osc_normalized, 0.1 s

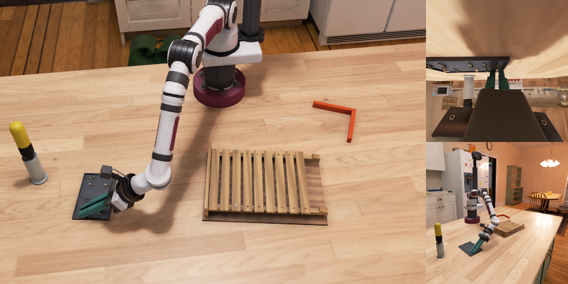R 434 -407 18, -9 -82 -57, 98 -17 10, 7. Camera 1131 -171 995, -67 9 -74, 13 99 0

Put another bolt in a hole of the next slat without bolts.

[0.000, 0.000, 0.000, 0.000, 0.000, 0.000, 0.90]
